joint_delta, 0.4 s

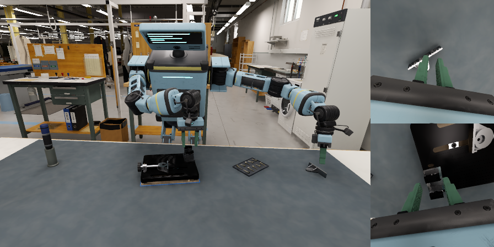R joints 95 -8 -68 68 60 -104 58, 507 90 879, 0 0 -100, 18 -98 0, 45. L joints 96 71 -80 56 -89 67 46, 510 676 826, 19 4 -98, 87 -48 15, 17. Torso joints 407. Base. Camera 1337 122 1271, -94 -6 -33, -7 100 1

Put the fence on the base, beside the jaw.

R500500500499500500500500 L505521470532515457209500 B500500500
